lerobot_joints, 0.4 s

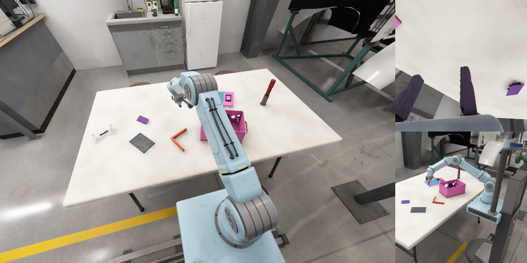R joints -6 61 6 66 -34 44 -38, 767 88 917, 32 -10 -94, -73 61 -31, 60. Torso joints 583. Base. Camera 14 166 1564, 61 -16 -78, -25 -97 0
{"j1.pos": -6.4, "j2.pos": 60.6, "j3.pos": 6.1, "j4.pos": 66.2, "j5.pos": -34.1, "j6.pos": 44.3, "j7.pos": -37.8, "grip.pos": 83, "t1.pos": 582.5, "forward.pos": 0.0, "left.pos": 0.0, "turn_left.pos": 0.0}

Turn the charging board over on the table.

{"j1.pos": -8.1, "j2.pos": 67.4, "j3.pos": 4.6, "j4.pos": 62.0, "j5.pos": -33.9, "j6.pos": 40.1, "j7.pos": -33.7, "grip.pos": 83, "t1.pos": 582.7, "forward.pos": 0.0, "left.pos": 0.0, "turn_left.pos": 0.0}
